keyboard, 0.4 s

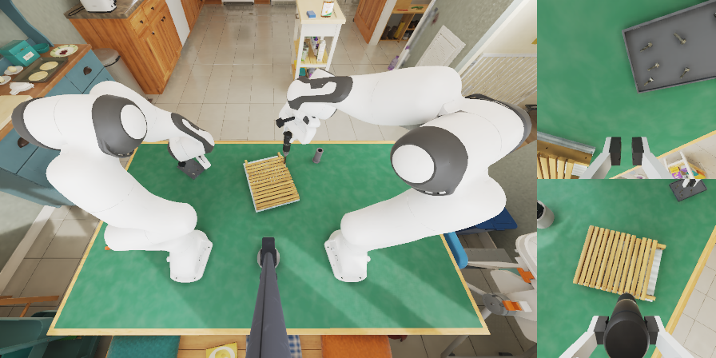R 90 607 575, -41 88 -23, -49 0 87, 36. L -358 800 581, 14 99 4, -62 6 78, 11. Head 0 60. Camera 1656, 0 87 50, 100 0 0

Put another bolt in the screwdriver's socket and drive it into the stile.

R> x10 L> a26 f20 s14 i1 e23 j5
